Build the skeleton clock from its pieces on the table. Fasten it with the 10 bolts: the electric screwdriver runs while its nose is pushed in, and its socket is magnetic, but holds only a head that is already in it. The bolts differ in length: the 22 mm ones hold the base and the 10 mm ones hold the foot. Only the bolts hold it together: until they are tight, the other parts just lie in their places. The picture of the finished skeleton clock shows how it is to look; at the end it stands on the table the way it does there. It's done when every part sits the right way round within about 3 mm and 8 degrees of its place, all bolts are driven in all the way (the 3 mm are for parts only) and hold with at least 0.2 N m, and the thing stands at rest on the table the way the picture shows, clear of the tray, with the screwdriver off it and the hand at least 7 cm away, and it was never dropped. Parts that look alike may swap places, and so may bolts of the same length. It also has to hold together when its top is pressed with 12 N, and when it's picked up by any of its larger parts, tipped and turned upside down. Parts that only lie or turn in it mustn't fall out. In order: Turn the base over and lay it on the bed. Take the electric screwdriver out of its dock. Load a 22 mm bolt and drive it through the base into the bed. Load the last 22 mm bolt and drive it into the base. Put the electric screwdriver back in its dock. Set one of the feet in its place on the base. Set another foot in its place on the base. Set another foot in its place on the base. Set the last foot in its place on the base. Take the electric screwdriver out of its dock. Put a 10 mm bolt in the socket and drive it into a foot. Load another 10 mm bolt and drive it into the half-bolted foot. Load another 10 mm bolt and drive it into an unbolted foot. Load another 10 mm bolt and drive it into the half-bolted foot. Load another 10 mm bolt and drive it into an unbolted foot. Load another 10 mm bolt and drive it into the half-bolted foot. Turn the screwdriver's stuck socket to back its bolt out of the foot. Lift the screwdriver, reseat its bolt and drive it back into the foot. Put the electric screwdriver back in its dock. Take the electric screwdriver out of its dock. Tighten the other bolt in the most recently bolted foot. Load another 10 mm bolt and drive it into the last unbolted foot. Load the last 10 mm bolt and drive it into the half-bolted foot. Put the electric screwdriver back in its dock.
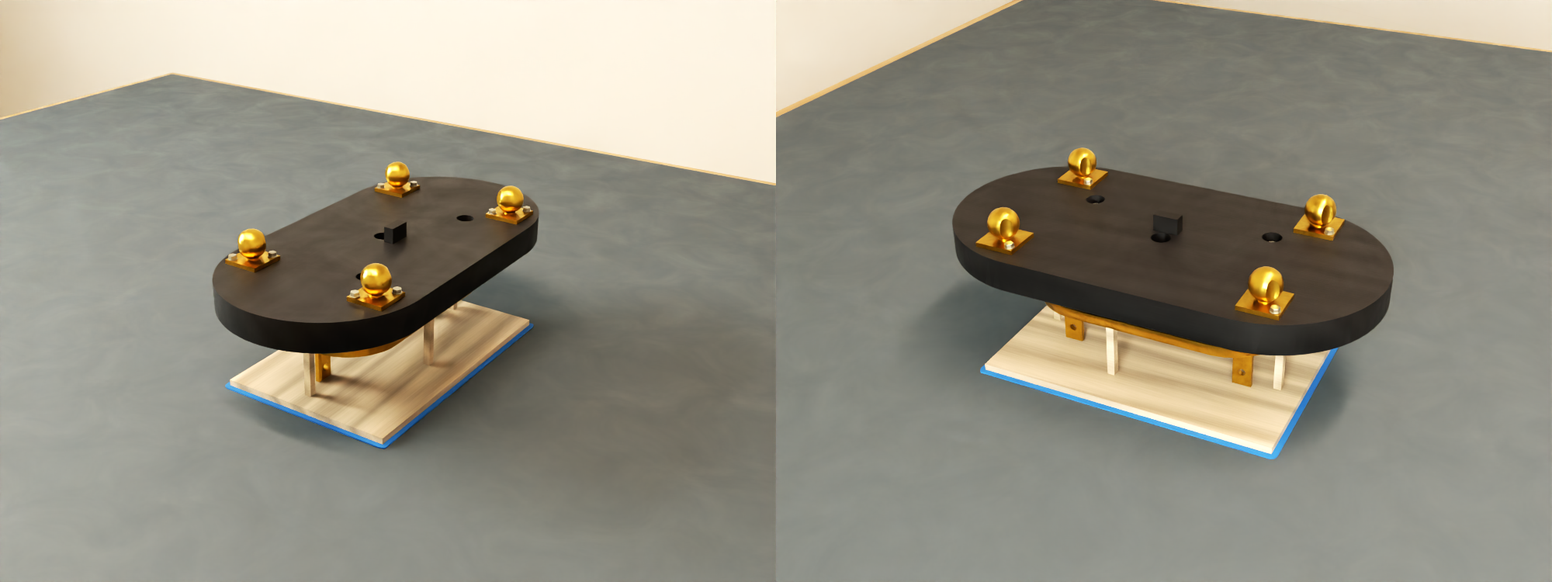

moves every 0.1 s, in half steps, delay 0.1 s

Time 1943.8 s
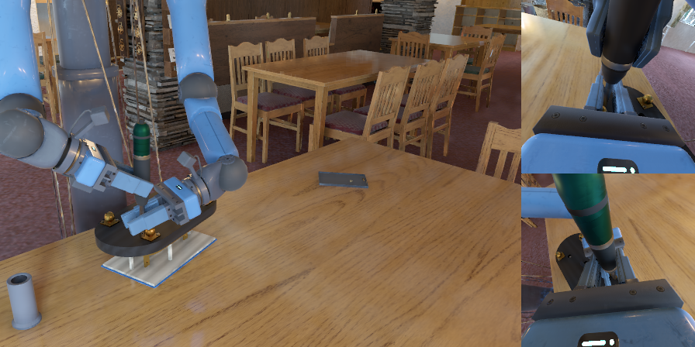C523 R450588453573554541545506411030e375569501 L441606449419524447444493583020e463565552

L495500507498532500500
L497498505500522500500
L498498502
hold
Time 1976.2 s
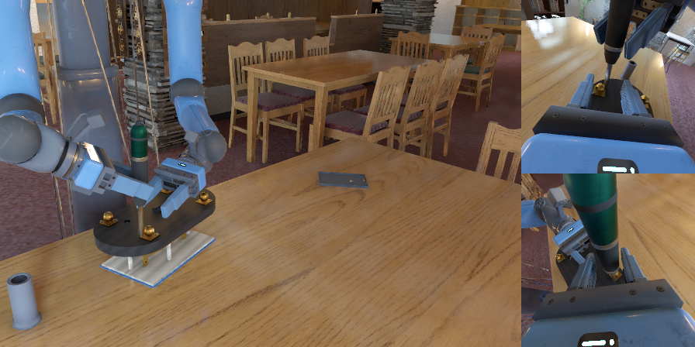C523 R450588453575551541545506411045e374569501 L450602460457525413410493542050e452574585

hold
hold
hold
hold
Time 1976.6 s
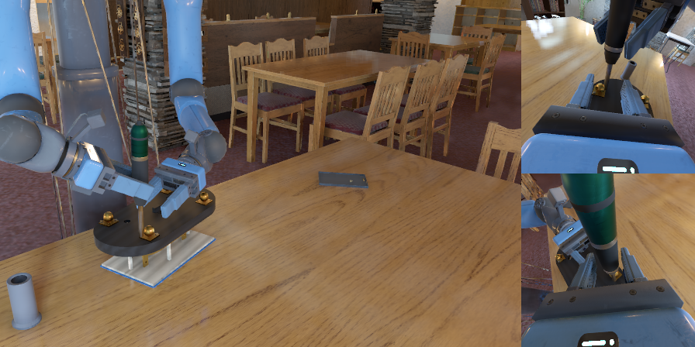C523 R450588453575551541545506411045e374569501 L450602460457525413410493542050e452574585

hold
hold
hold
hold
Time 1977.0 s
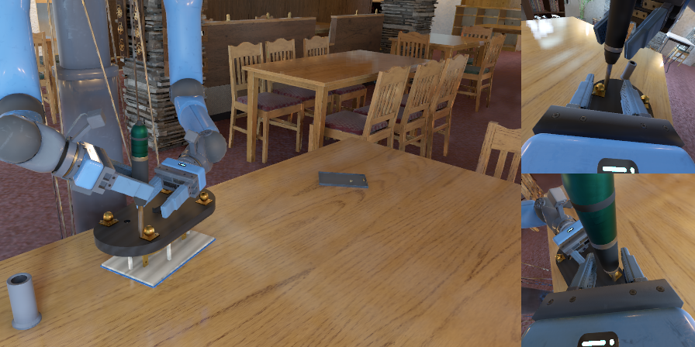C523 R450588453575551541545506411045e374569501 L450602460457525413410493542050e452574585

hold
hold
hold
hold
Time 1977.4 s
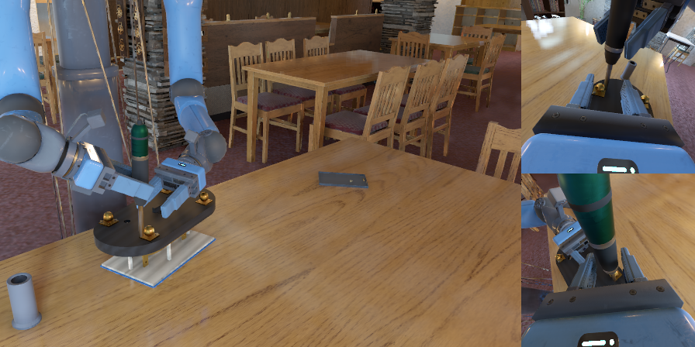C523 R450588453575551541545506411045e374569501 L450602460457525413410493542050e452574585

hold
hold
hold
hold
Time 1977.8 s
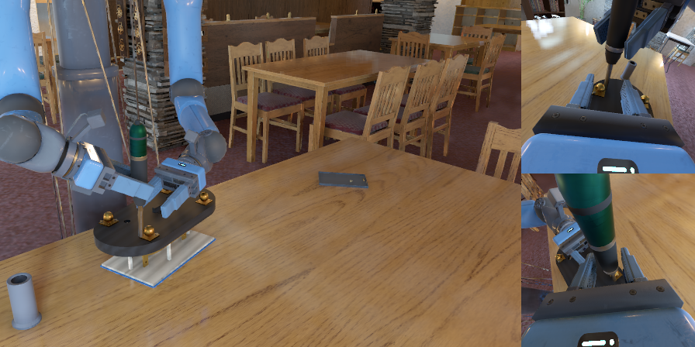C523 R450588453575551541545506411045e374569501 L450602460457525413410493542050e452574585

hold
hold
hold
hold
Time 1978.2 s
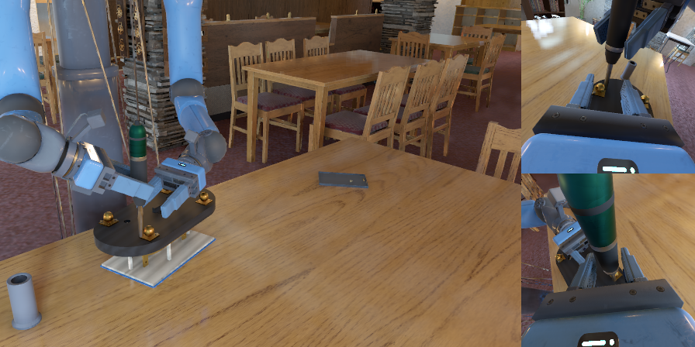C523 R450588453575551541545506411045e374569501 L450602460457525413410493542050e452574585

hold
hold
hold
hold
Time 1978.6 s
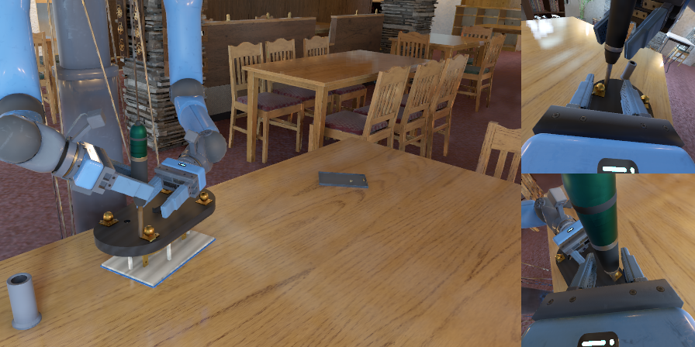C523 R450588453575551541545506411045e374569501 L450602460457525413410493542050e452574585

hold
hold
hold
hold
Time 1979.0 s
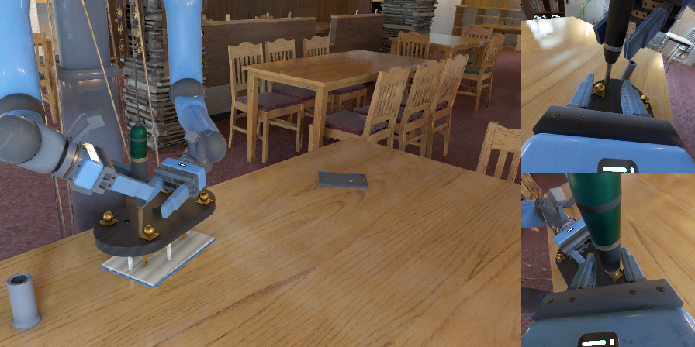C523 R450588453575551541545506411045e374569501 L450602460457525413410493542050e452574585

hold
hold
hold
hold
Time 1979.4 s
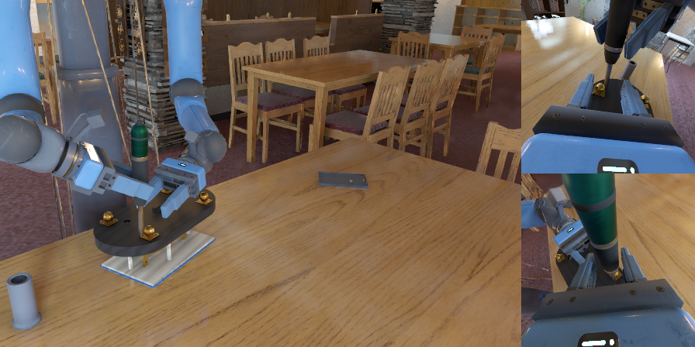C523 R450588453575551541545506411045e374569501 L450602460457525413410493542050e452574585

hold
hold
hold
hold
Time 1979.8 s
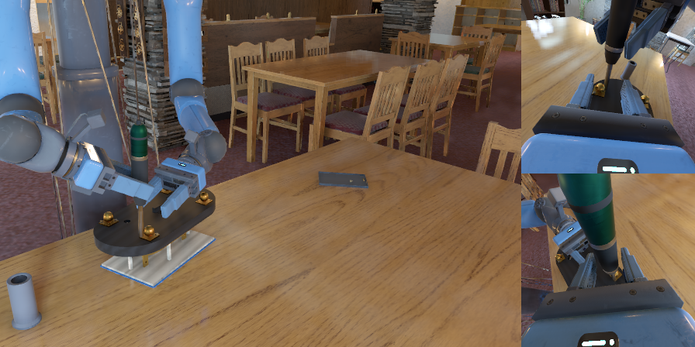C523 R450588453575551541545506411045e374569501 L450602460457525413410493542050e452574585

hold
hold
hold
hold
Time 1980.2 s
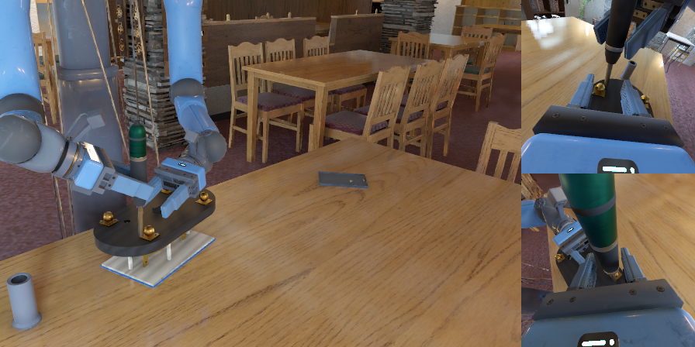C523 R450588453575551541545506411045e374569501 L450602460457525413410493542050e452574585

hold
hold
hold
hold
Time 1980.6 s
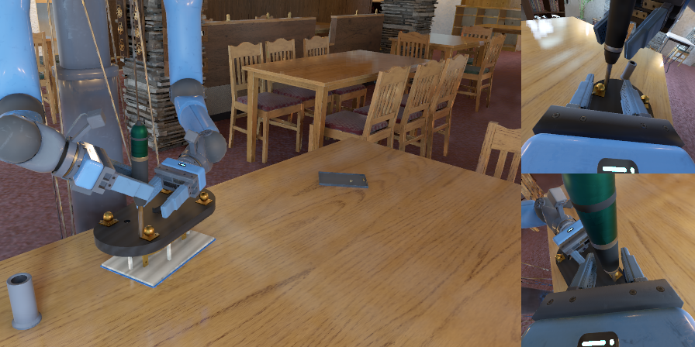C523 R450588453575551541545506411045e374569501 L450602460457525413410493542050e452574585

hold
hold
hold
hold
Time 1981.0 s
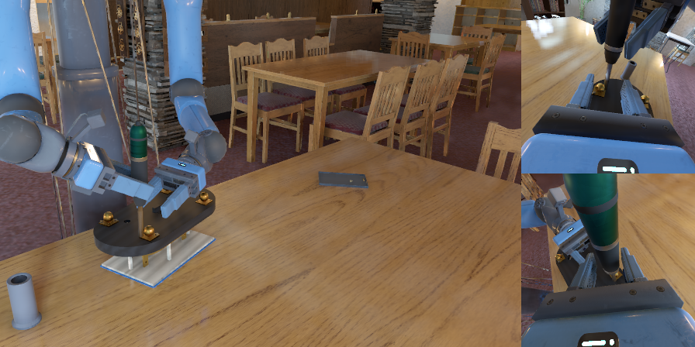C523 R450588453575551541545506411045e374569501 L450602460457525413410493542050e452574585

hold
hold
hold
hold
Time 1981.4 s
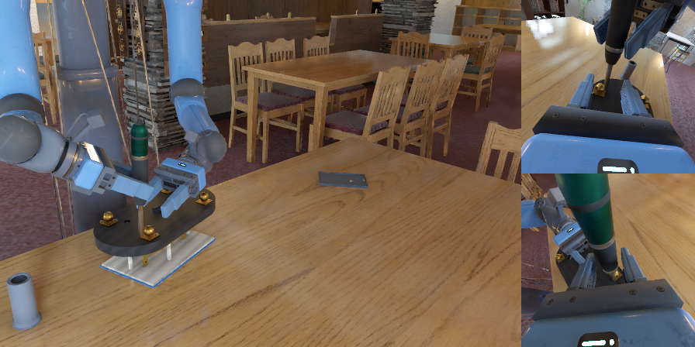C523 R450588453575551541545506411045e374569501 L450602460457525413410493542050e452574585

hold
hold
hold
hold
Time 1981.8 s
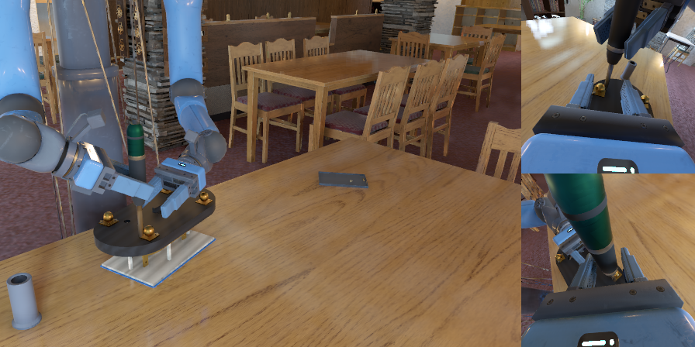C523 R450588453575551541545506411045e374569501 L450602460457525413410493542050e452574585

hold
hold
hold
hold
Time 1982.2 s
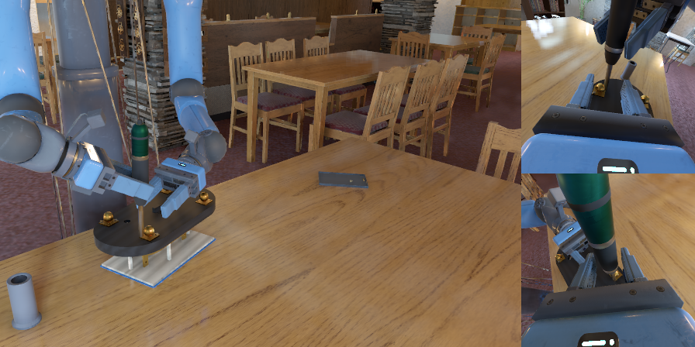C523 R450588453575551541545506411045e374569501 L450602460457525413410493542050e452574585

hold
hold
hold
hold
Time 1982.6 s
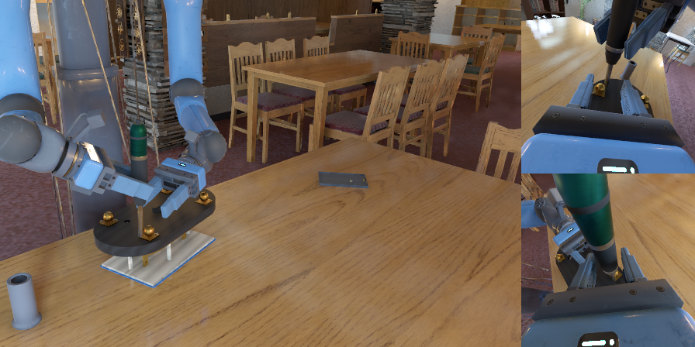C523 R450588453575551541545506411045e374569501 L450602460457525413410493542050e452574585

hold
hold
hold
hold
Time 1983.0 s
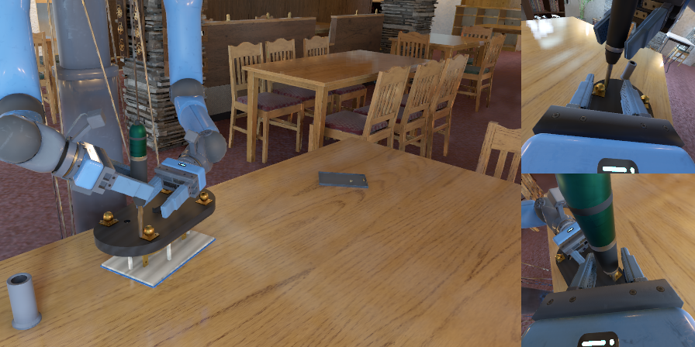C523 R450588453575551541545506411045e374569501 L450602460457525413410493542050e452574585

hold
hold
hold
hold
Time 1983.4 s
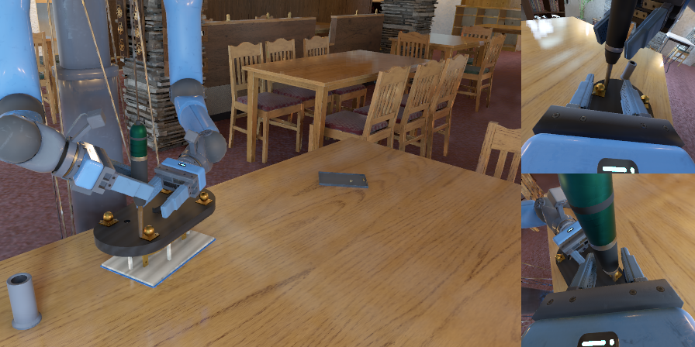C523 R450588453575551541545506411045e374569501 L450602460457525413410493542050e452574585

hold
hold
hold
hold
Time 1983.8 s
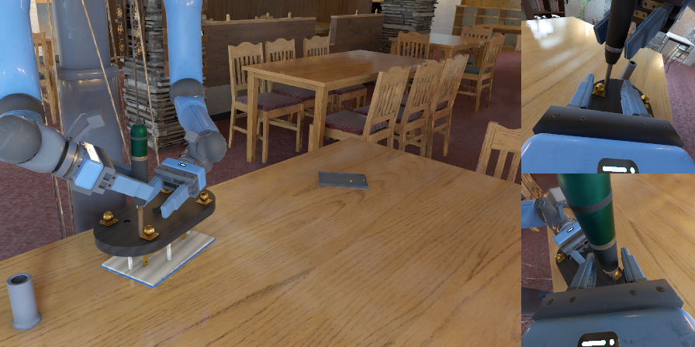C523 R450588453575551541545506411045e374569501 L450602460457525413410493542050e452574585

hold
hold
hold
hold
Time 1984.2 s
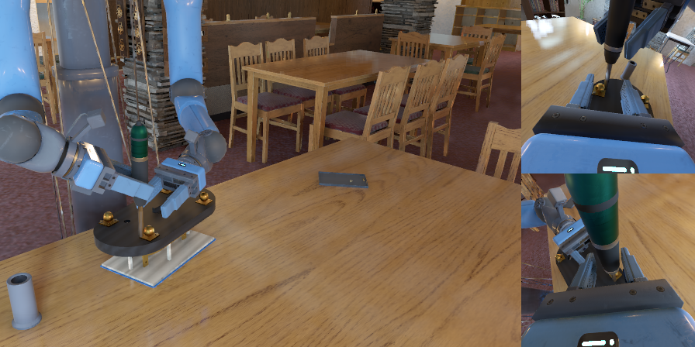C523 R450588453575551541545506411045e374569501 L450602460457525413410493542050e452574585

hold
hold
hold
hold
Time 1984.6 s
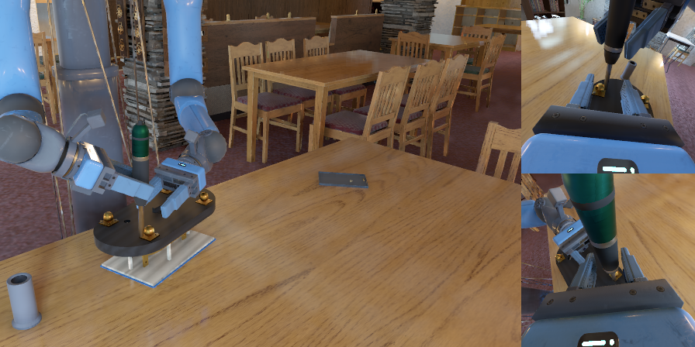C523 R450588453575551541545506411045e374569501 L450602460457525413410493542050e452574585

hold
hold
hold
hold
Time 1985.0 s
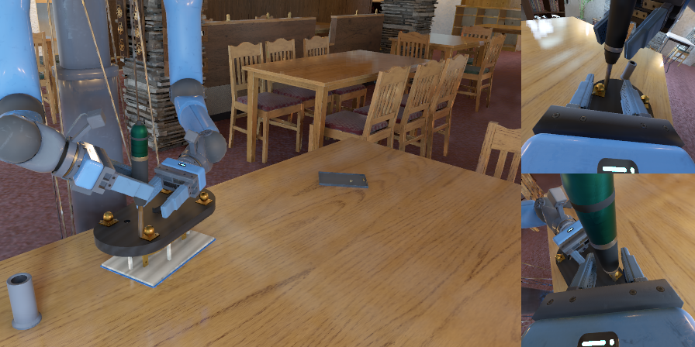C523 R450588453575551541545506411045e374569501 L450602460457525413410493542050e452574585

hold
hold
hold
hold
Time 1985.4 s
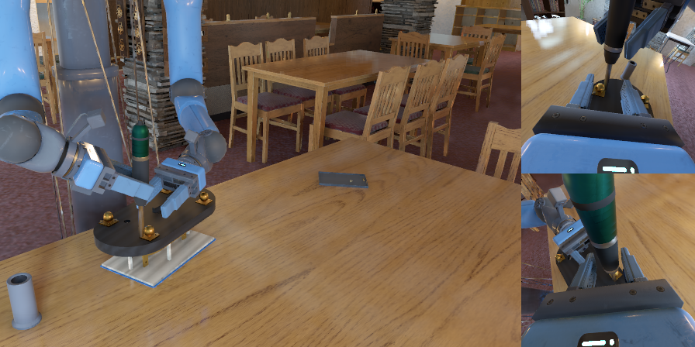C523 R450588453575551541545506411045e374569501 L450602460457525413410493542050e452574585

hold
hold
hold
hold
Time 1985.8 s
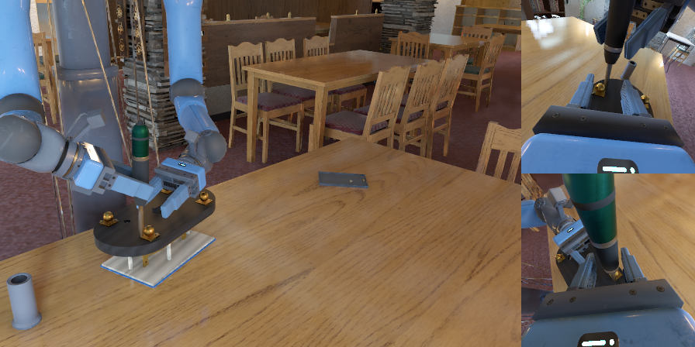C523 R450588453575551541545506411045e374569501 L450602460457525413410493542050e452574585

hold
hold
hold
hold
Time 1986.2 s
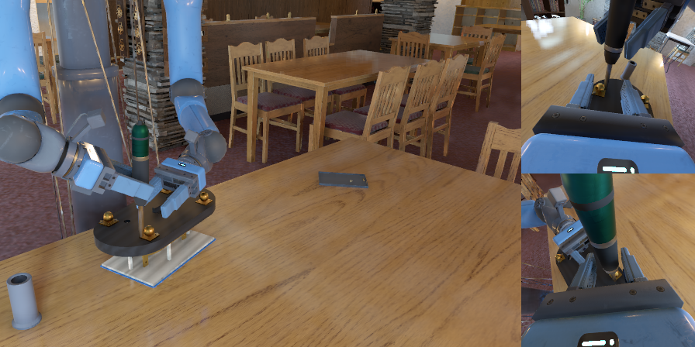C523 R450588453575551541545506411045e374569501 L450602460457525413410493542050e452574585

hold
hold
hold
hold
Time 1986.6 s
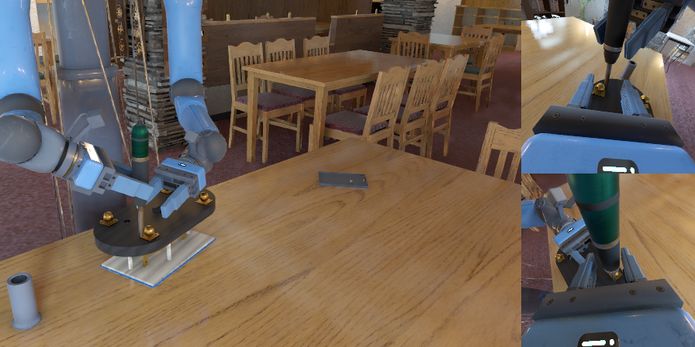C523 R450588453575551541545506411045e374569501 L450602460457525413410493542050e452574585

hold
hold
hold
hold
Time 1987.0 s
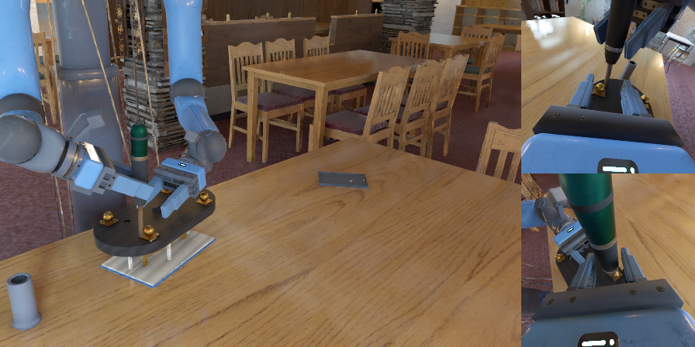C523 R450588453575551541545506411045e374569501 L450602460457525413410493542050e452574585

hold
hold
hold
hold
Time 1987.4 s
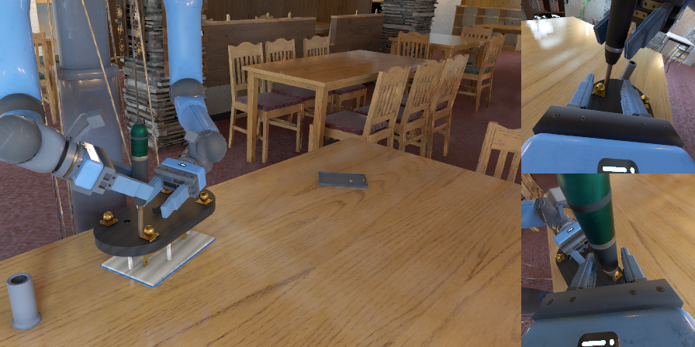C523 R450588453575551541545506411045e374569501 L450602460457525413410493542050e452574585

hold
hold
hold
hold
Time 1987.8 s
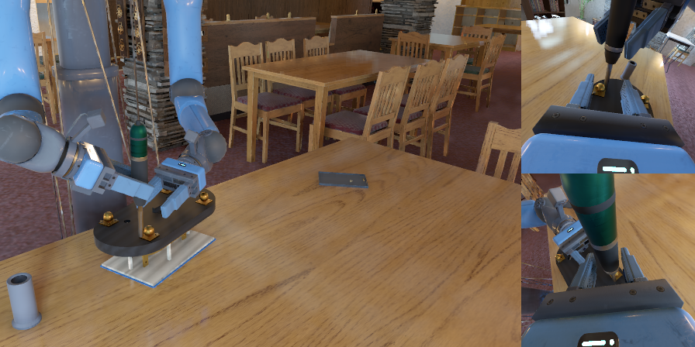C523 R450588453575551541545506411045e374569501 L450602460457525413410493542050e452574585

hold
hold
hold
hold
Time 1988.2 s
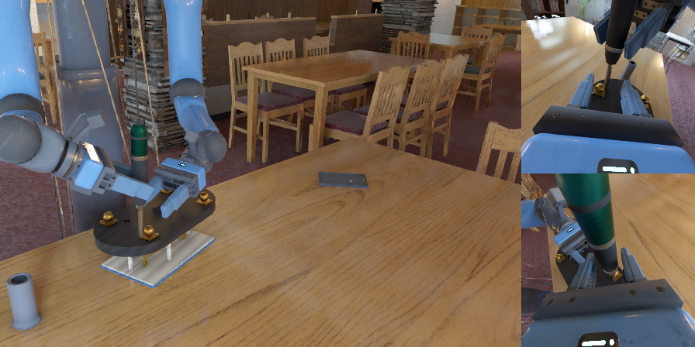C523 R450588453575551541545506411045e374569501 L450602460457525413410493542050e452574585

hold
hold
hold
hold
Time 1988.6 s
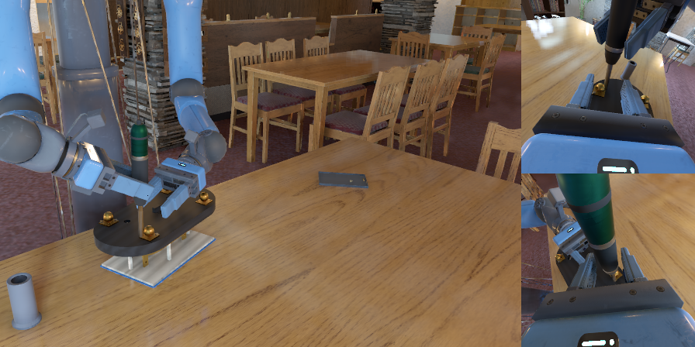C523 R450588453575551541545506411045e374569501 L450602460457525413410493542050e452574585

hold
hold
hold
hold
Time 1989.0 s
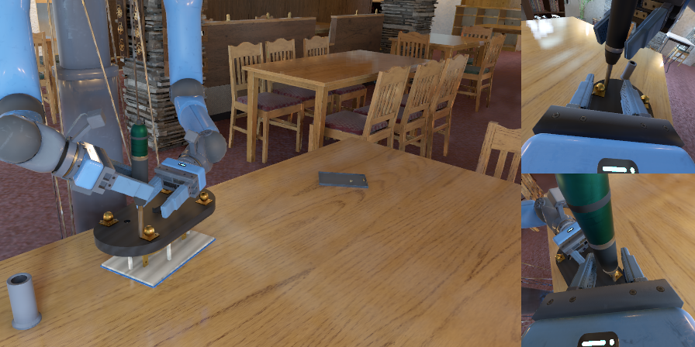C523 R450588453575551541545506411045e374569501 L450602460457525413410493542050e452574585

hold
hold
hold
hold
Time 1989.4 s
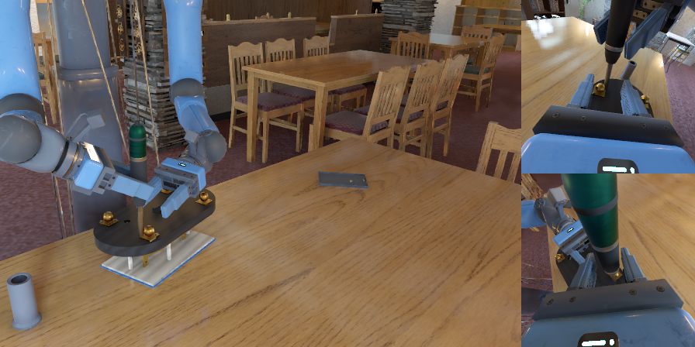C523 R450588453575551541545506411045e374569501 L450602460457525413410493542050e452574585

hold
hold
hold
hold
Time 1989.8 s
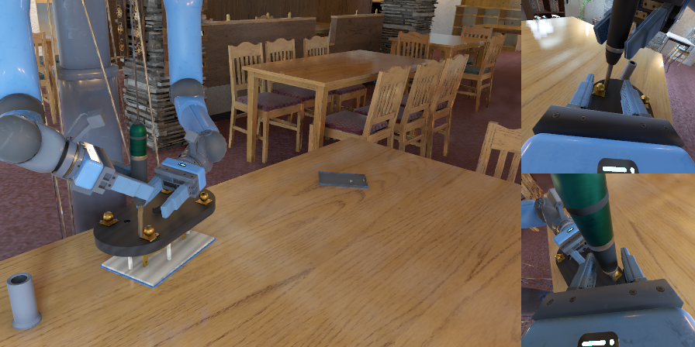C523 R450588453575551541545506411045e374569501 L450602460457525413410493542050e452574585

hold
hold
hold
hold
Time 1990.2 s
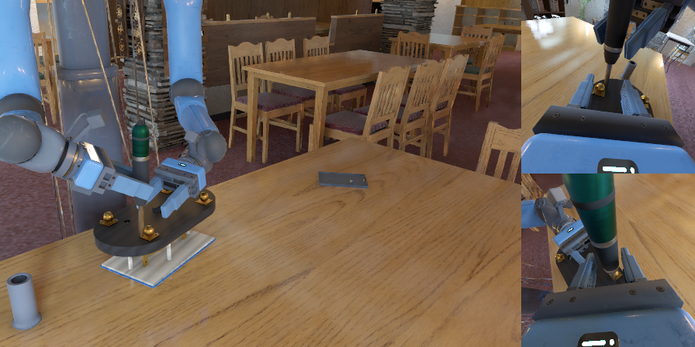C523 R450588453575551541545506411045e374569501 L450602460457525413410493542050e452574585

hold
hold
hold
hold
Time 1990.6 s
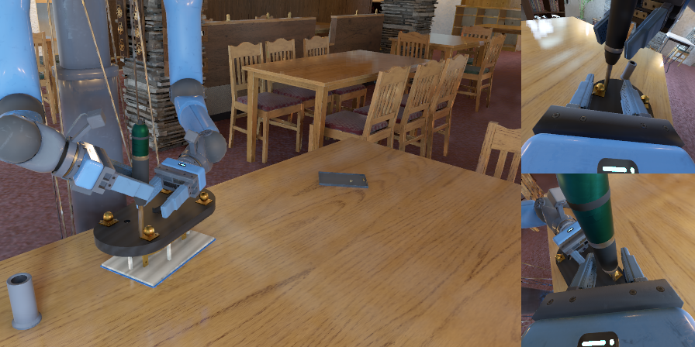C523 R450588453575551541545506411045e374569501 L450602460457525413410493542050e452574585

hold
hold
hold
hold
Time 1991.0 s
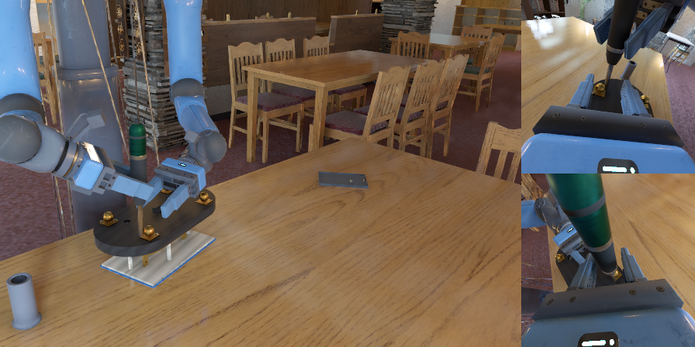C523 R450588453575551541545506411045e374569501 L450602460457525413410493542050e452574585

hold
hold
hold
hold
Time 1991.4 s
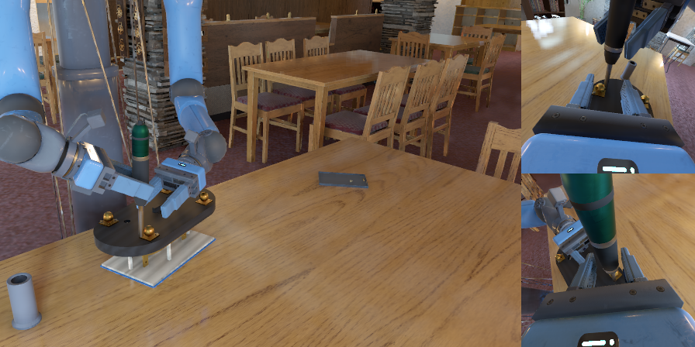C523 R450588453575551541545506411045e374569501 L450602460457525413410493542050e452574585

hold
hold
hold
hold
